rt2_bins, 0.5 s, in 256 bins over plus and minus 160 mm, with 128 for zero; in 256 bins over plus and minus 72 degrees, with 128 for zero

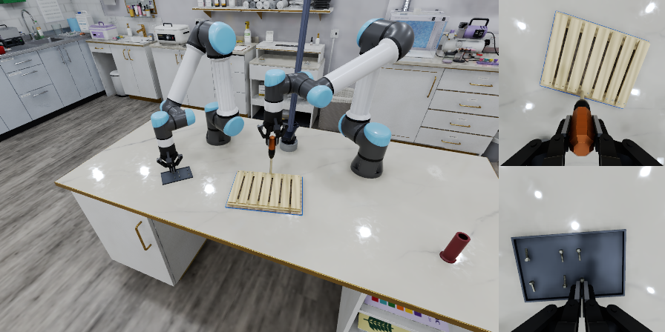R 435 -480 28, 0 0 -100, 64 -77 1, 2. L 294 -4 213, 1 0 -100, 49 -87 1, 29. Camera 1223 292 805, -73 -32 -60, -39 92 -3

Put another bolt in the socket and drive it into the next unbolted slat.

0 128 129 142 129 128 128 251 128 128 127 128 128 128 225
